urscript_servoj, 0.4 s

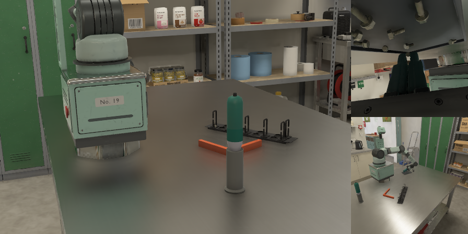R joints -91 85 -32 68 -133 -97 -5, 45 373 27, -53 -64 -56, 77 -64 0, 6. Camera -203 -1332 449, 29 92 -26, 95 -31 -3
servoj([-1.5878, 1.4833, -0.5636, 1.1904, -2.3245, -1.6975, -0.0920])
rq_move(239)

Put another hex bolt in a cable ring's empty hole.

servoj([-1.5954, 1.3604, -0.5903, 1.3858, -2.3723, -1.6116, -0.2601])
rq_move(254)
